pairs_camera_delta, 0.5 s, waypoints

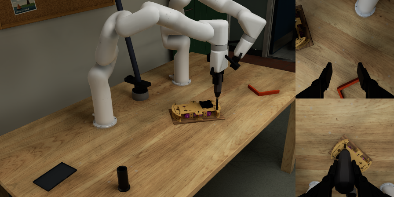R 344 -98 1528, 7 89 44, -67 37 -64, 33. L 497 -208 1800, -39 78 49, 23 -43 87, 60. Camera 815, -6 -90 -44

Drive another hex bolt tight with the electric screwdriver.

R: position x=-1 y=-5 z=-2 rotation rx=+0.1 ry=-1.2 rz=-0.3 grip=-33 | L: position x=+0 y=+0 z=+0
